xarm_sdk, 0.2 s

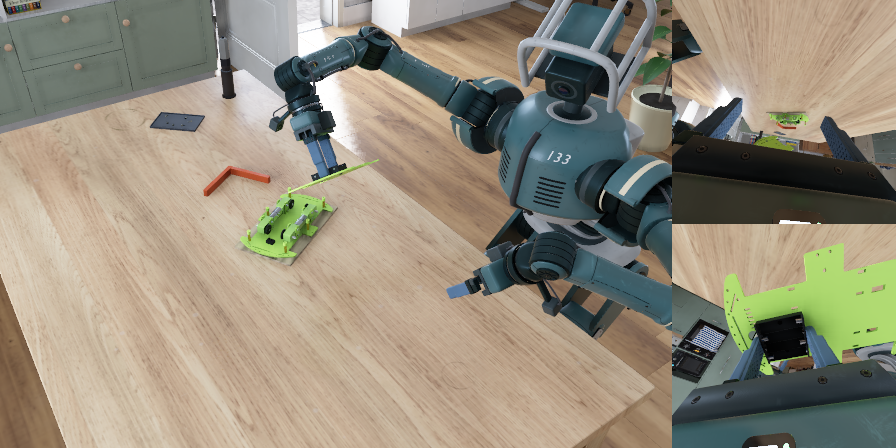R 507 -203 274, 0 65 -76, -72 -53 -45, 58. L 413 161 198, 0 -66 -75, 100 0 1, 110. Base. Camera 1114 763 1017, -43 -66 -61, -84 54 0
right.set_servo_cartesian([506.6, -203.0, 274.0, -149.6, 27.7, -38.3])
right.set_gripper_position(447)
left.set_servo_cartesian([413.0, 160.7, 197.9, 179.5, 41.2, 89.5])
left.set_gripper_position(850)
base.move(0.0, 0.0, 0.0)

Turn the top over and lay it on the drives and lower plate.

right.set_servo_cartesian([523.2, -248.3, 270.4, -161.6, 20.6, -46.4])
right.set_gripper_position(370)
left.set_servo_cartesian([406.3, 179.6, 196.0, 176.0, 28.9, 81.3])
base.move(0.0, 0.1, 0.0)
